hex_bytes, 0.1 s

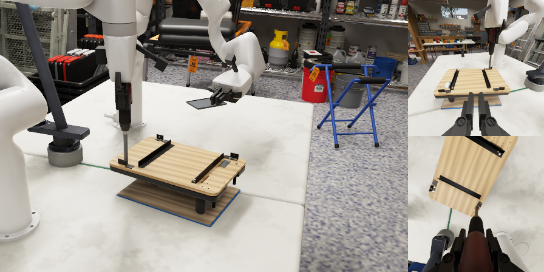R -174 336 968, 3 100 0, 0 0 -100, 33. L 64 408 1206, -49 18 -85, -87 0 50, 8. Camera 610, 2 40 91, 100 -5 0

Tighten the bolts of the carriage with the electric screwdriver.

800800800800800800FFF800800800800800800E61
